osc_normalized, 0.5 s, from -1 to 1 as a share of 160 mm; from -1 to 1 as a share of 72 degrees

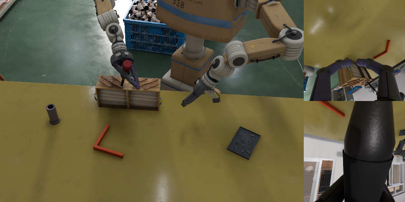R 604 22 1012, 55 71 -44, -80 59 -6, 0, tips 0 23 143, 0 30 158. L 464 204 894, 28 -43 -86, 94 -6 34, 8, tips 0 13 130, 0 -12 130. Base. Camera 1282 576 1781, -60 -39 -70, -56 83 1

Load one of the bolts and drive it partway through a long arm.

[0.023, 0.143, 0.244, 0.089, -0.055, -0.011, 1.00, 0.000, 0.000, 0.000, 0.000, 0.000, 0.000, -0.048, 0.639, -0.233, 0.181, 0.023, -0.267, 0.89, 0.000, 0.000, 0.000, 0.000, 0.000, 0.000, 0.000, 0.000, 0.000]
